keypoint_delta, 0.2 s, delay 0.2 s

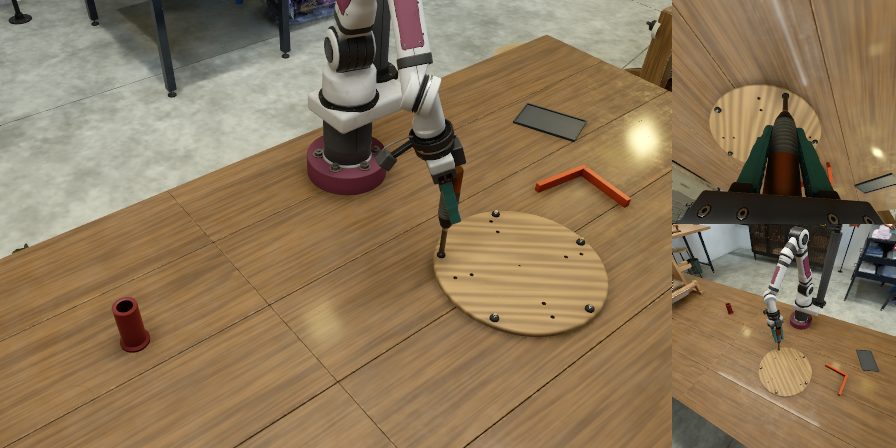R 203 742 872, 31 95 4, -12 0 99, 32. Camera 867, 0 67 75, 100 -1 0

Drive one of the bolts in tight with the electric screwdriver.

R500502500497500532505500469
